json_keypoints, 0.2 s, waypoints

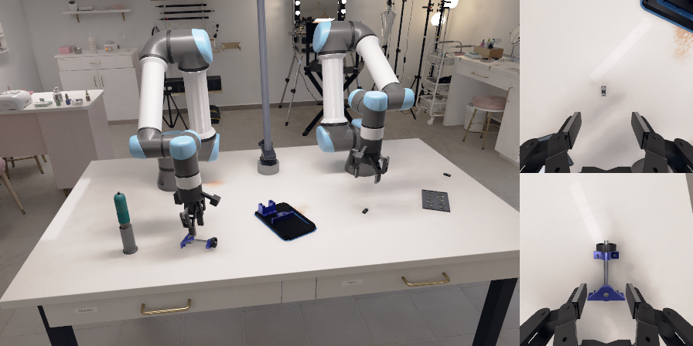R 523 -308 76, 2 5 -100, 92 -39 0, 56. L 413 301 151, 1 -2 -100, -71 -71 1, 70. Camera 1625 -210 785, -89 9 -44, 12 99 -3
{"right": {"points": [520.6, -314.4, 196.2, 488.4, -293.3, 76.4, 558.0, -323.0, 76.4]}, "left": {"points": [411.4, 303.2, 270.8, 380.6, 269.3, 151.1, 444.4, 332.8, 150.5]}}

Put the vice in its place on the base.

{"right": {"points": [520.7, -314.1, 196.2, 488.5, -293.1, 76.4, 558.1, -322.8, 76.4]}, "left": {"points": [412.2, 308.7, 272.1, 381.2, 276.4, 152.0, 444.5, 340.4, 152.2]}}
